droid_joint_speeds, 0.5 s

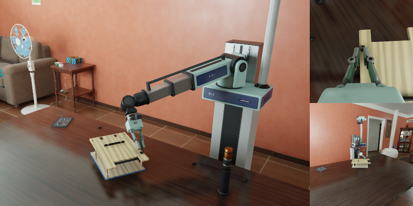R joints 28 78 105 123 45 -80 83, 723 -172 110, 34 61 -71, 87 -49 -1, 10. Torso joints 690. Base. Camera 1734 568 792, -78 -52 -35, -56 83 3

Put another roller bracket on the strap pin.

[0.03, 0.03, -0.002, -0.002, -0.01, -0.04, 0.00, 0.90, 0.000, 0.000, 0.000, 0.000]
